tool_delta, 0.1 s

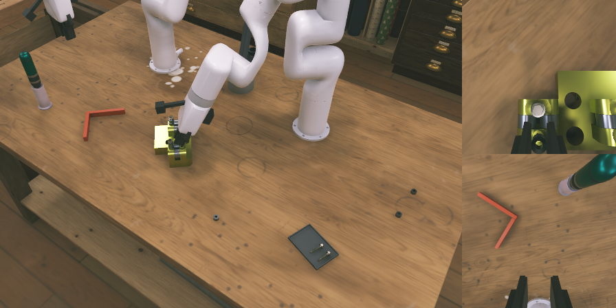R -514 657 1171, 0 100 0, -68 0 74, 23. L -144 841 882, -42 91 -5, -10 0 99, 15. Camera 947, 0 72 69, 100 -1 0

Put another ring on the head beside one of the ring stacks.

L498498502500500500493
